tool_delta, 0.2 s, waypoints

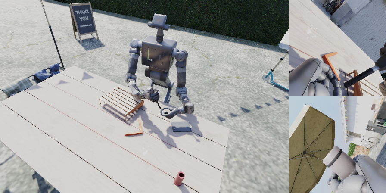R 145 635 820, 86 -51 6, 1 -10 -99, 0, tips 36 63 103, 20 36 71, 6 34 70, -9 30 67, -21 29 65. L 167 830 825, -86 13 49, 45 -22 86, 0, tips 18 -41 105, 19 -54 107, 7 -45 62, -10 -43 56, -22 -42 51. Base. Camera 948, 3 65 76, 100 -5 0

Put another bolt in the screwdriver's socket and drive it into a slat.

R501500501500499500500t498503498i501510486m500509488r498513485l499510482 L502500500t500496499i501505496m500501501r500500500l501501500 B500500500
